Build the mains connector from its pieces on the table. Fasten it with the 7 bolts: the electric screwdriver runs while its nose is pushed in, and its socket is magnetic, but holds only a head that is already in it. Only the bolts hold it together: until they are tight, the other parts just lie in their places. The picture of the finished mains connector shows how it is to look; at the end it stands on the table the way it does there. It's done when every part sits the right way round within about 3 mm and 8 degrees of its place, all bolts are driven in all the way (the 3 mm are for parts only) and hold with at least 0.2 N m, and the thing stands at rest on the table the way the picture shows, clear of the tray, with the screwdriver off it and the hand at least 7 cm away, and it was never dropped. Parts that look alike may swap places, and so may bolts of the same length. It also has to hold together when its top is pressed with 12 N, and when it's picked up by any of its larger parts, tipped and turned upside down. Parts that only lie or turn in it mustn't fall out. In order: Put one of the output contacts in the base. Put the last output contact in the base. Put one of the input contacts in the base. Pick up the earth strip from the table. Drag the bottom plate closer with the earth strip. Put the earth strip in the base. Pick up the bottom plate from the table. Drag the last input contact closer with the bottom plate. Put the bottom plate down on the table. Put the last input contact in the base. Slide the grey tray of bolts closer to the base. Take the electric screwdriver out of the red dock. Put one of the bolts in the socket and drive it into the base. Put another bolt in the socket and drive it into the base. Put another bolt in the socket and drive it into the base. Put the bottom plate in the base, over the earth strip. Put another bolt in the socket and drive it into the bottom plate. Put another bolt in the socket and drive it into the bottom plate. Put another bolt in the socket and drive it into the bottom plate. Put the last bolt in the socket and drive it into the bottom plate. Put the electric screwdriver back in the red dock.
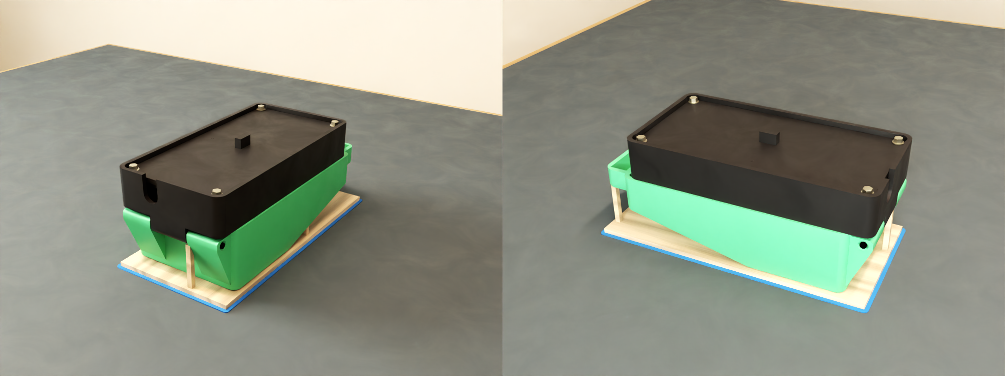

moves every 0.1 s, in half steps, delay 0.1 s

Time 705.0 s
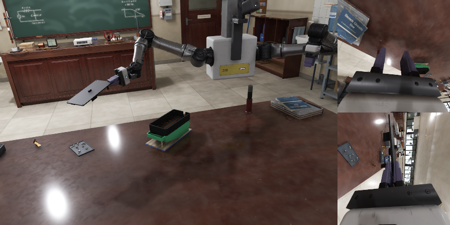C524 R405599596424519438491402482005e455557698 L682593599491600500434494426038e739578653

R408496545498520501500 L509494492499500494500
R405494544499520503500 L509492492499500494500e498482501
R405492544499520503500 L508494493500502496500
R405492544498520501500 L508492493500502496504e497480504
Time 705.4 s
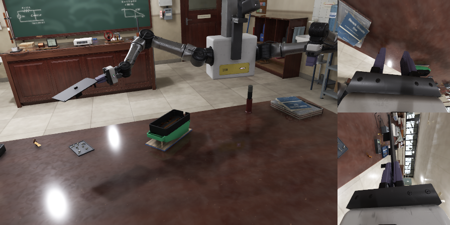C524 R382598606415517451489402485005e454558697 L685591597496600499433496426038e738574654

R406496546498522501500 L509494492499500494500
R406494546498520501500 L509492492499500494500e497482502
R412492543499518503500 L508492493500502496500
R422492537499516503500 L506494494500502496500e497484502
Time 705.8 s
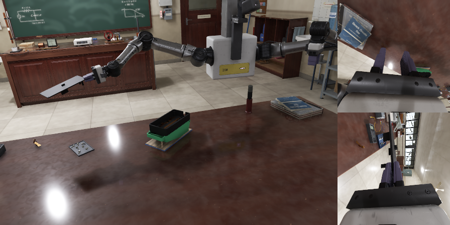C524 R364597615409518462486402487005e453561693 L687590596499600499433499426042e738571654

R444496527498514501500 L504496495
R466496517 L503496498499500498500
R485498506499504503500
L500500500500500500503
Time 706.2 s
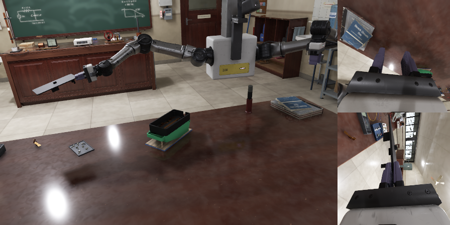C524 R351596621406517471485402489005e452564689 L688589595501600499432500427042e737569654

hold
hold
hold
L498500501500500500494
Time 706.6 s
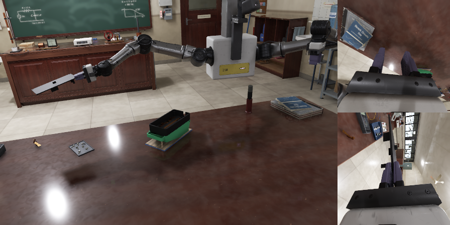C524 R351596621406517472486402489005e452565688 L688589595501600499432500427045e737569654

hold
L500500500
hold
hold
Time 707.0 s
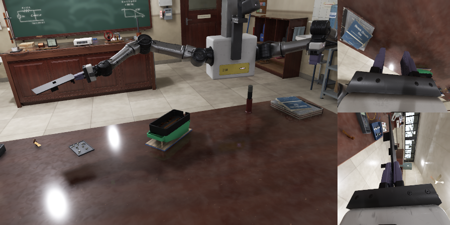C524 R351596621406517472486402489005e452565688 L688589595501600499432500427039e737569654

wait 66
R500504500 L499506498
R500512500 L499516498
R500524500e501524497 L500526500e500526500
R500534500e502538499 L501536502e498540501
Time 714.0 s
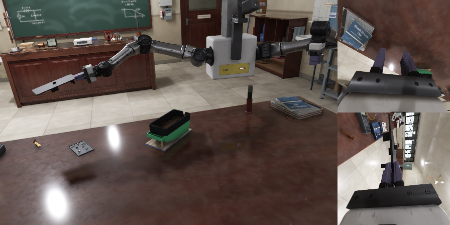C524 R351598621406517472486402489005e452566688 L688591595501600499432500427039e738572654

R500542500e502548499 L500544500e497548499
R498548501e502554499 L500550500e497552499
R499556498e500562500 L500558500e498560501
R499564498e502570499 L500566500e498566501
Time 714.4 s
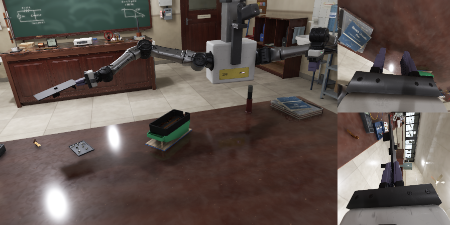C524 R351607621406517472486402489005e452574688 L688600595501600499432500427039e738580654

R500568500e504574500 L500570500e497570502
R500572500e505578497 L498574501e495574503
R500574500e507582496 L498574501e493578504
R498574501e510582494 L500574500e491578505
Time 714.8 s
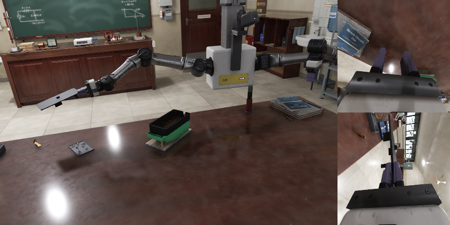C524 R351622621406517472486402489005e451588689 L688615595501600499432500427039e738594654

R500570500e512582493 L500574500e490576506
R500568500e516580491 L500570500e489572509
R501562502e517576490 L499564498e489566509
R501556502e519570489 L499558498e487560510
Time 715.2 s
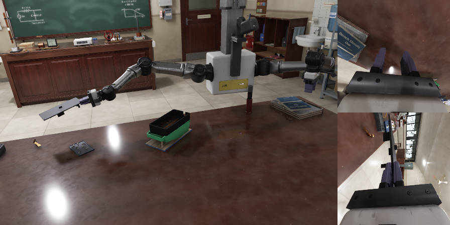C524 R351638621405517472486402489005e449604689 L688630595501600499432500427039e739610653

R500550500e521562488 L498550501e487554510
R500542500e520554487 L500544500e487546510
R500530500e521544488 L499534498e487536510
R501520502e521534488 L499522498e487526510
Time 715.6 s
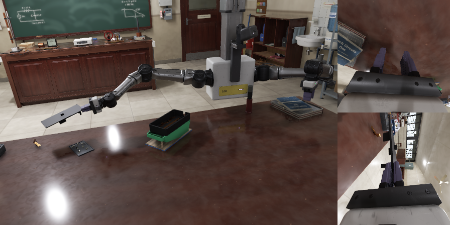C524 R351650621405517472486402489005e449617690 L688642595501600499432500427039e739623653

R500510500e519524489 L500512500e487516510
Re517514490 L500504500e489506509
R500498500e514510492 Le491502508
hold
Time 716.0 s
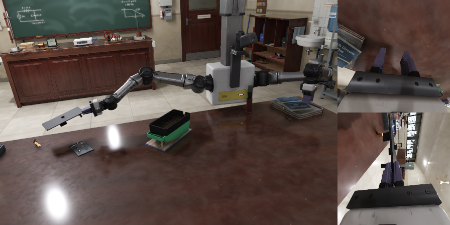C524 R351652621406517472486402489005e451619689 L688645595501600499432500427039e738625654

hold
hold
hold
hold
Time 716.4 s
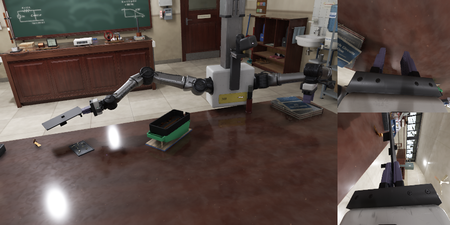C524 R351652621406517472486402489005e451619689 L688644595501600499432500427039e738624654

hold
hold
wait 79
R495502498
R489508497
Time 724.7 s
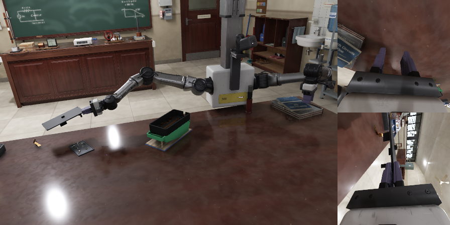C524 R351652621406517472486402489005e451619688 L688645595501600499432500427039e738625654

R480516493
R472522491
R466526489
R465530487501500502500
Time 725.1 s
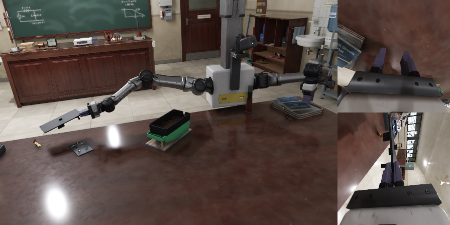C524 R346656620406517472486402489005e450624685 L688645595501600499432500427039e738625654

R464530488
R462530489
R465530490
R470530492
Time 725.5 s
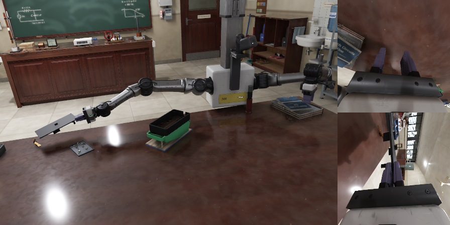C524 R339663617406517471486402488005e449635676 L688645595501600499432500427039e738625654

R478524494
R484520495
R489514497
R494508497
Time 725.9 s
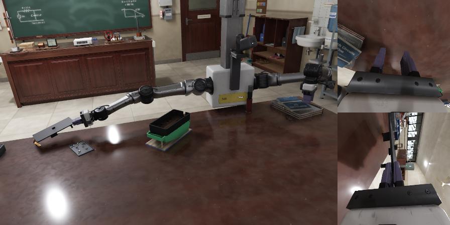C524 R334669616406517471486402489005e450647667 L688645595501600499432500427039e738625654

R497502499501502502500
R497500499
hold
hold
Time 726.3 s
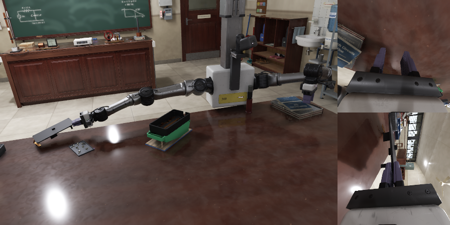C524 R334669616405517472486402488005e450649665 L688645595501600499432500427039e738625654

hold
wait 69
R496500497
R495502496
R497504495
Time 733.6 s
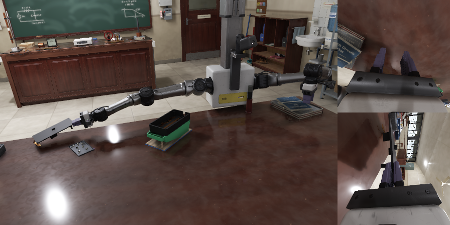C524 R334669616405517472486402488005e450649665 L688645595501600499432500427039e738625654

R499502498
R498504501
R498504501
R500504500
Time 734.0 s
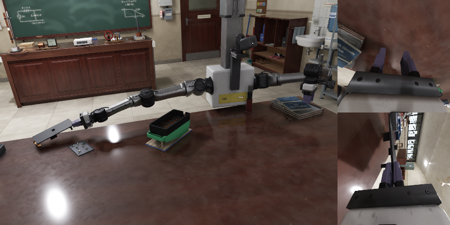C524 R334671616405517472486402488005e451651663 L688645595501600499432500427039e738625654

R501502502
R503500505
R504498507
R505498509
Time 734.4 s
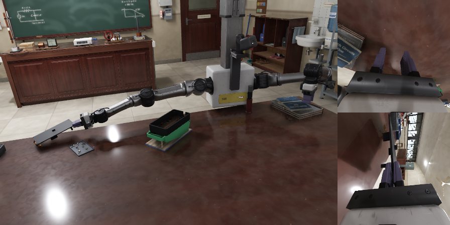C524 R334672616405517472486402488005e450650665 L688645595501600499432500427039e738625654

R507498508
R507500508
R507500508
R507500508
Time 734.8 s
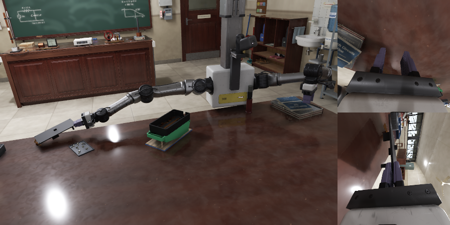C524 R336672618405517472486402488005e449643670 L688645595501600499432500427039e738625654

R507498508
R507500508
R507500508
R507498508
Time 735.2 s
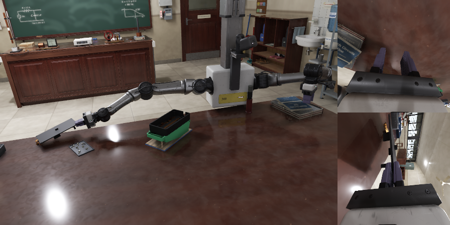C524 R337672620405517472486402488005e449640673 L688645595501600499432500427039e738625654

R505496509
R507494508
R506494506
hold
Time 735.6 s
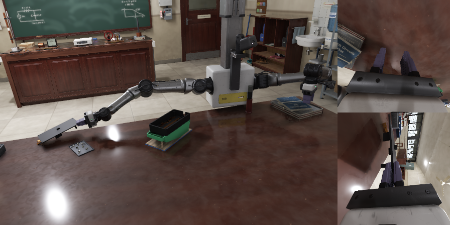C524 R339671622405517472486402488005e449635675 L688645595501600499432500427039e738625654

hold
hold
hold
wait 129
R493500492
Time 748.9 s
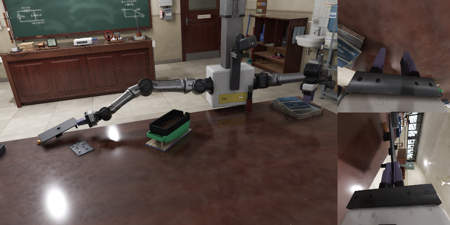C524 R339671622405517472486402488005e449635675 L688645595501600499432500427039e738625654

R486502483
R480506477
R480506477
R483508482
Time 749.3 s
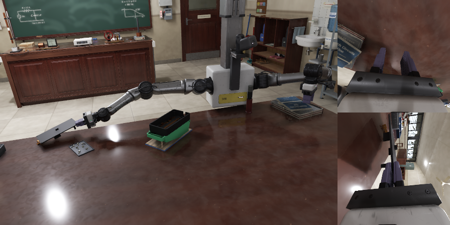C524 R337672619406517472485402488005e449641672 L688645595501600499432500427039e738625654

R490510490
R494510494
R496510497
R497508499
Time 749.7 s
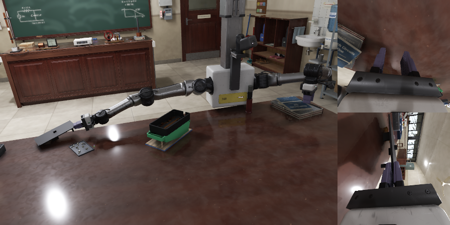C524 R335675617405517472486402488005e450650666 L688645595501600499432500427039e738625654

R500506500
R500504500
R498502501
R500502500
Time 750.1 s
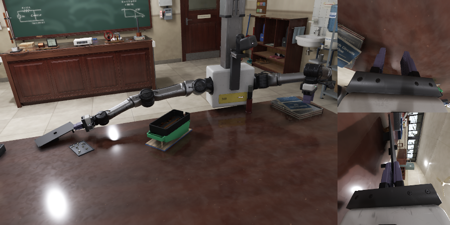C524 R335677617405517472486402488005e450651665 L688645595501600499432500427039e738625654

R503500501
R504498503
R504498503
R505498504
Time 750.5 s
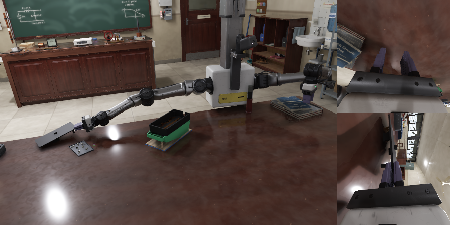C524 R335677617405517472486402488005e450650667 L688645595501600499432500427039e738625654

R507498505
R508498507
R509498509
R513498511
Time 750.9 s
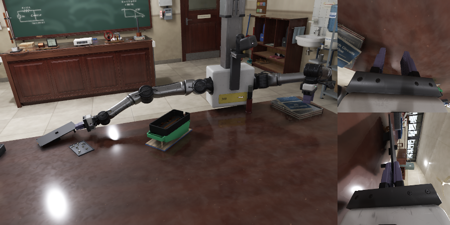C524 R337677618405517472486402488005e449645670 L688645595501600499432500427039e738625654

R516498512
R518500511
R518502513
R517500514
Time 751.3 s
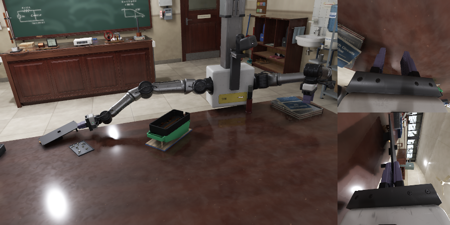C524 R340677620405516472486402489005e449638673 L688645595501600499432500427039e738625654

R517500514
R516500512
R512500509
R506500506
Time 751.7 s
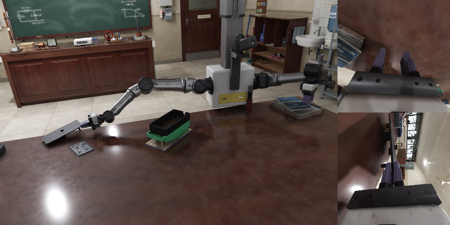C524 R344677623405516472487402489005e449631677 L688645595501600499432500427039e738625654

hold
hold
hold
hold
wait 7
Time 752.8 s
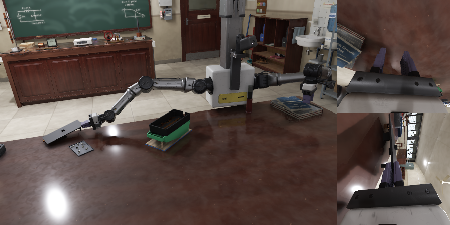C524 R345677624405516472487402489005e449631677 L688645595501600499432500427039e738625654

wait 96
R501500502
R499500503501500497500e502492495
R500498504
R500498504501502497500
